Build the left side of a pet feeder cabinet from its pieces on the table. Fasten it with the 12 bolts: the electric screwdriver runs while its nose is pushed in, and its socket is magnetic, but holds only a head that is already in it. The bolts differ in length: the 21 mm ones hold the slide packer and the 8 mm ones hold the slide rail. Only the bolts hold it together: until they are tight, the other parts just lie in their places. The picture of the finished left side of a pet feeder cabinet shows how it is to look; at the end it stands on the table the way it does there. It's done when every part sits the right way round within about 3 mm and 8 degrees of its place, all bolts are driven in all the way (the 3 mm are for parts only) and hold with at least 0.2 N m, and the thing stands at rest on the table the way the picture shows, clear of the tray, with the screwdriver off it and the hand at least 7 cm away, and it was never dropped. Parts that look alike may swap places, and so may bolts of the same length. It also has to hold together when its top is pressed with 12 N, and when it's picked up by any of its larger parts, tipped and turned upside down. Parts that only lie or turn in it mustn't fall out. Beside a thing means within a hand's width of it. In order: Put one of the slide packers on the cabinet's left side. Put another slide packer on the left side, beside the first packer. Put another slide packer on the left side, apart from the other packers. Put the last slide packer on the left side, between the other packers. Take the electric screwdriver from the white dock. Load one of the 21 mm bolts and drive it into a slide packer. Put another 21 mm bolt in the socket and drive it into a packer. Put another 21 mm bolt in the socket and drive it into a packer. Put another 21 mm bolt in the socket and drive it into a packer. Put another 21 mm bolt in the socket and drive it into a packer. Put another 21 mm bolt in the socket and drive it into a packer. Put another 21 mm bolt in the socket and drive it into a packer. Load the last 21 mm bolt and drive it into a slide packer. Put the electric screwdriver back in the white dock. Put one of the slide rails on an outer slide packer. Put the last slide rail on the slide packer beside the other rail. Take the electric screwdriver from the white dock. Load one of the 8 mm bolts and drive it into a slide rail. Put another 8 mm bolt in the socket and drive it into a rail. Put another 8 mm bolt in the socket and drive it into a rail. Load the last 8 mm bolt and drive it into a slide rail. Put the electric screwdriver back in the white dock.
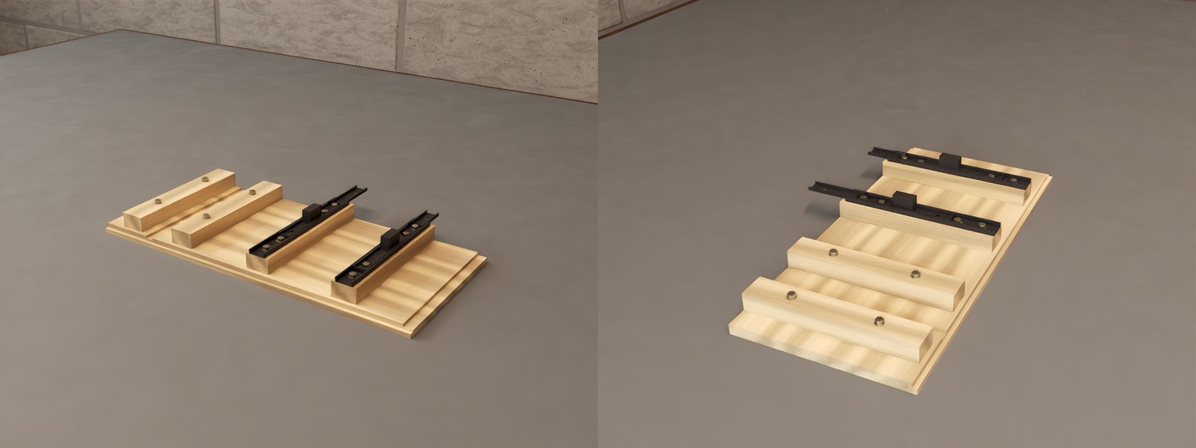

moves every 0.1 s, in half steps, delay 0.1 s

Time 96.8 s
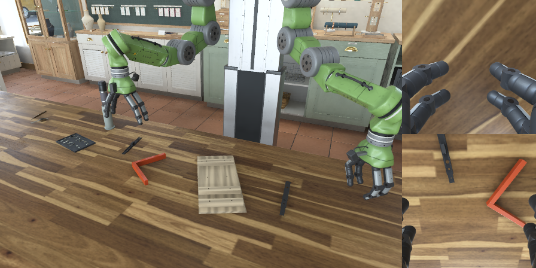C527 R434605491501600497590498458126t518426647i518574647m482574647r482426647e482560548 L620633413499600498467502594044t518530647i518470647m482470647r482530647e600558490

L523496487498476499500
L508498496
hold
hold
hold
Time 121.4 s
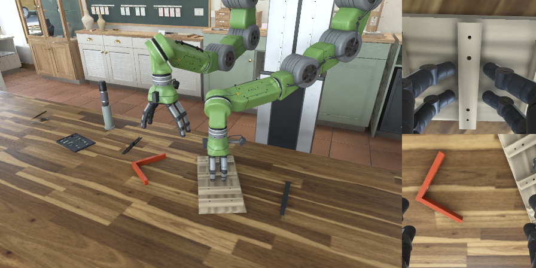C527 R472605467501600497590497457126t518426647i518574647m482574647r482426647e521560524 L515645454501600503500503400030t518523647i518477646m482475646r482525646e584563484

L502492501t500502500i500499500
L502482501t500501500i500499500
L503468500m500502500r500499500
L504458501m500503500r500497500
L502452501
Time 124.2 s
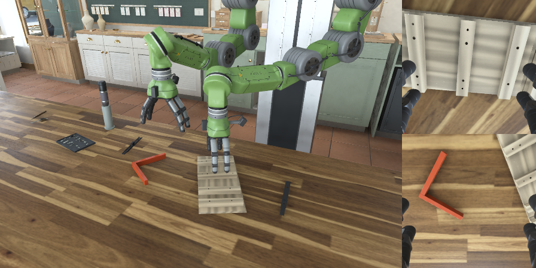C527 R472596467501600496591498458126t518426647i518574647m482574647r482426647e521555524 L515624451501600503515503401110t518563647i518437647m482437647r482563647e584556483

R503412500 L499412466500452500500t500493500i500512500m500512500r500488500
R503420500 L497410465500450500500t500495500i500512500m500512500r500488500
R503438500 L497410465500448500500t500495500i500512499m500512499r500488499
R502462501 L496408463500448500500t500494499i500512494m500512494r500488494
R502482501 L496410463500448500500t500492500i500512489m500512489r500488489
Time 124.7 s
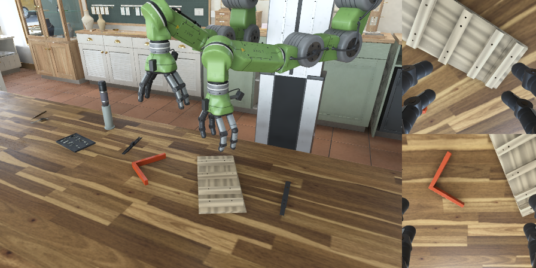C527 R472579467501600496590498457126t518426647i518574647m482574647r482426647e519543522 L513602441499600503557503418080t518552647i518457645m482457645r482543645e581542478

L497412465500450500500t500491499i500512486m500512486r500488486e480450474
L497414465500452500500t500490495i500504493m500504493r500496493e478458473
L500428472500460500500t500490491i500503494m500504494r500496494
L501446480500470500500t500490488i500502497e485470480
L503470490500482500500t500491491i500501499m500501499r500499499
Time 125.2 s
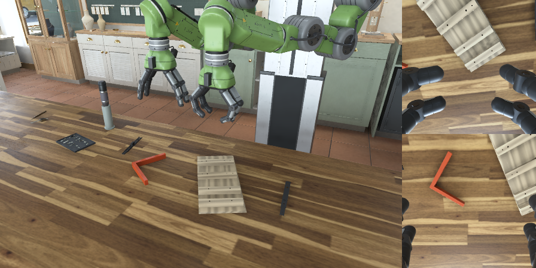C527 R472579467501600497590498457126t518426647i518574647m482574647r482426647e519543522 L511582433498600502583503445052t518536638i518468631m482469631r482531631e577531472

Lt500493500i500507498m500507498r500493498
L503496500t500493501i500514495m500514495r500486495
Lt500490498i500518492m500518492r500482492
Lt500504497i500495501m500494501r500506501
Lt500505496m500488504r500512504
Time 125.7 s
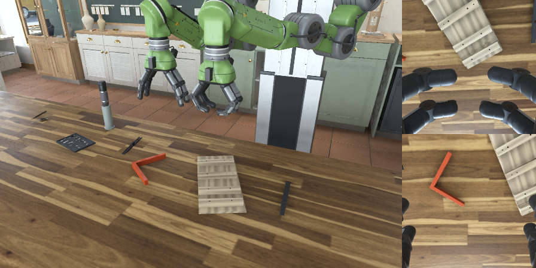C527 R472579467501600497590498457126t518426647i518574647m482574647r482426647e519543522 L511581432498600502585503447028t518525633i518482626m482482626r482518626e577531472

B499497500
B497492500
B494486500
B492480500
B491474500
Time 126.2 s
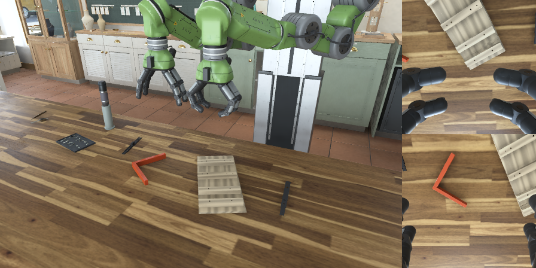C527 R470579469501600497590498458126t518426647i518574647m482574647r482426647e517543524 L509581434498600502585503447045t518531631i518470630m482469630r482531630e575531474

R498498506 B489469500
B487465500
B485460500
B484456500
B482452499
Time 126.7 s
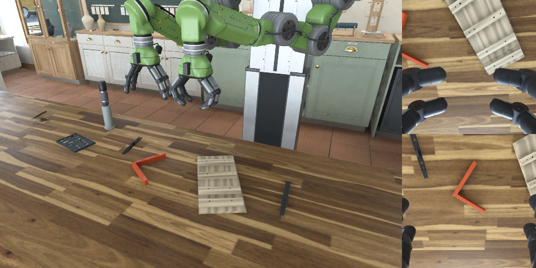C527 R454579485501600497591498458126t518426647i518574647m482574647r482426647e502543540 L494581450498600502585503447045t518531631i518470630m482469630r482531630e559531490

B480448499
B479445500
B478442500
B477439500
B477437499
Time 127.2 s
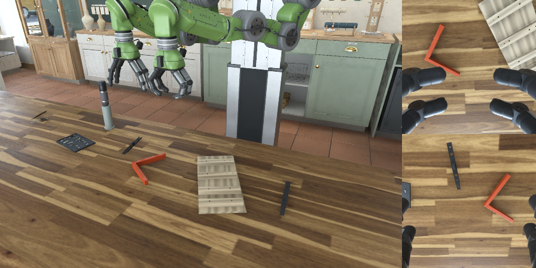C527 R435579505501600497590498457126t518426647i518574647m482574647r482426647e485543558 L475581470498600502585503447045t518531631i518470630m482469630r482531630e543531508

B476435499
B476434499
B475433500
B475433500
B475434500
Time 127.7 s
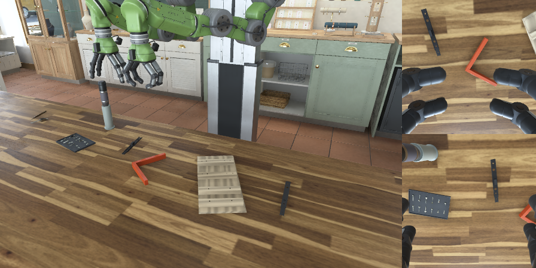C527 R410579531501600497590498457126t518426647i518574647m482574647r482426647e460543584 L450581496498600502585503447045t518531631i518470630m482469630r482531630e518531533

B476435500
B476435499
B476437499
B477439500
B478442500
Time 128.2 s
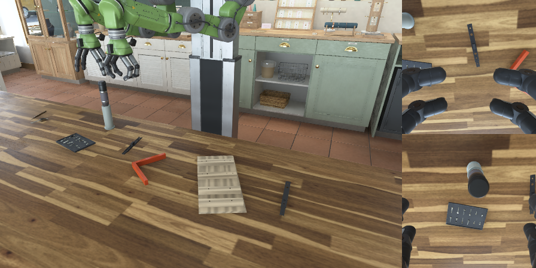C527 R383579560501600497590497457126t518426647i518574647m482574647r482426647e431543615 L423581525498600502585502447045t518531631i518470630m482469630r482531630e489531564

B480445500
B481448499
B482452500
B483455500
B485460500
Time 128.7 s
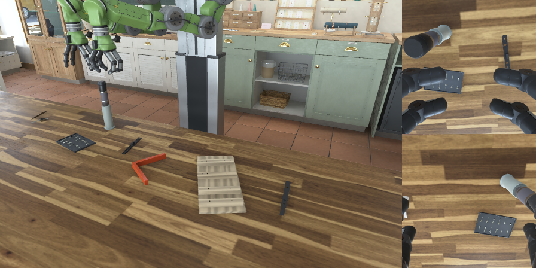C527 R364579580501600497590497457126t518426647i518574647m482574647r482426647e412543635 L403581545498600502585502447045t518531631i518470630m482469630r482531630e469531585

B487465499
B489470500
B491475500
B492480500
B494485500
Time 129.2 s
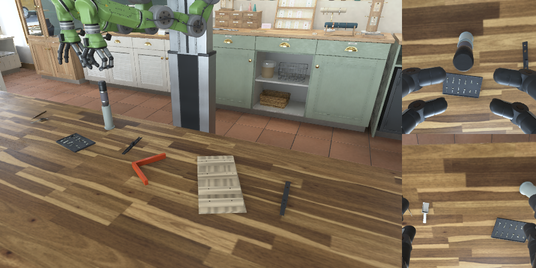C527 R353579591501600497590497457126t518426647i518574647m482574647r482426647e402543645 L393581556498600502585502447045t518531631i518470630m482469630r482531630e460531595

B497491500
hold
hold
hold
hold
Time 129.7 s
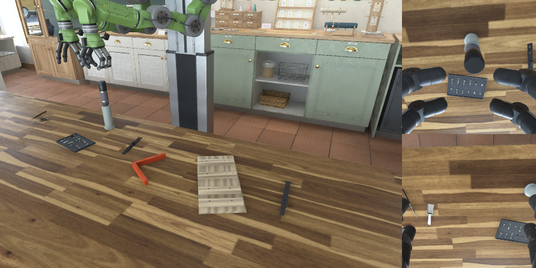C527 R351579593501600497590498457126t518426647i518574647m482574647r482426647e399543648 L391581558498600502585503447045t518531631i518470630m482469630r482531630e456531598

hold
hold
hold
hold
hold
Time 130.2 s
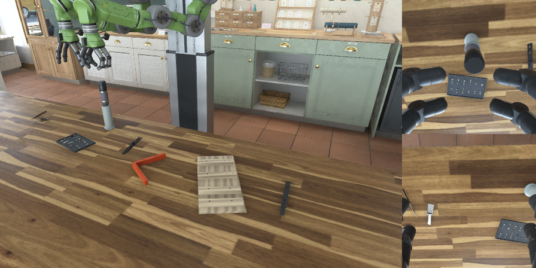C527 R351579594501600497590497457126t518426647i518574647m482574647r482426647e399543648 L390581559498600502585502447045t518531631i518470630m482469630r482531630e456531598

hold
hold
L504502501
L507510501
L511516499
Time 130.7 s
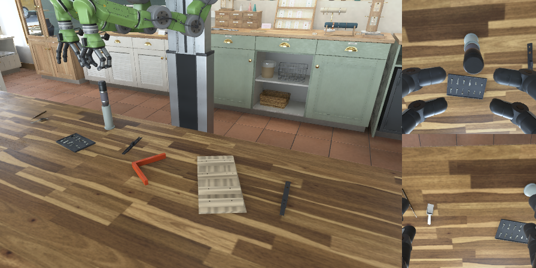C527 R351579594501600497590497457126t518426647i518574647m482574647r482426647e399543648 L391582558498600502585503447045t518531631i518470630m482469630r482531630e457532598

L512518497500498500500
L511516496
L507510498
hold
hold
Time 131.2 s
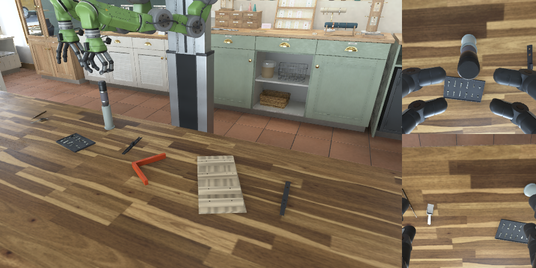C527 R351579594501600497590498457126t518426647i518574647m482574647r482426647e399543648 L392585557498600502585503447045t518531631i518470630m482469630r482531630e458534598

hold
L504498501
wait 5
L503502502
L503510502
L505524504
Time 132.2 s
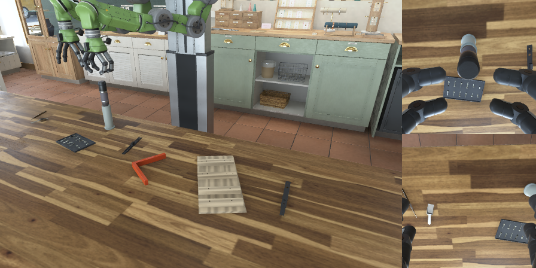C527 R351579594501600497590497457126t518426647i518574647m482574647r482426647e399543648 L392586557498600502585502447045t518531631i518470630m482469630r482531630e458534598

L503540505500502500500
L502556504
L503568502
L503574502
L506576502
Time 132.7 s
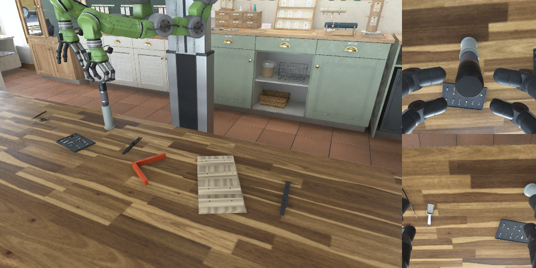C527 R351579594501600497590498457126t518426647i518574647m482574647r482426647e399543648 L392597558499600502585502447045t518531631i518470630m482469630r482531630e458540598

L504572501
L504566501
L504552501
L503538502
L503524502
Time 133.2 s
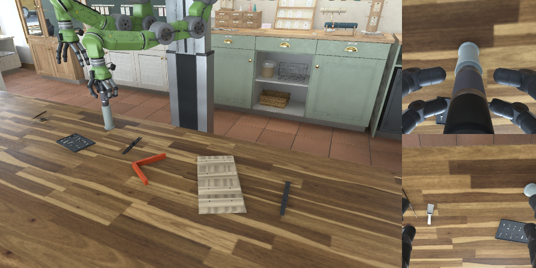C527 R351579594501600497590498457126t518426647i518574647m482574647r482426647e399543648 L393616558499600503585502447045t518531631i518470630m482469630r482531630e459550599

L503512502
L506512502
Lt500499499i500502500m500503500r500497500
Lt500493499i500505500m500508500r500492500
Lt500494500m500505500r500495500
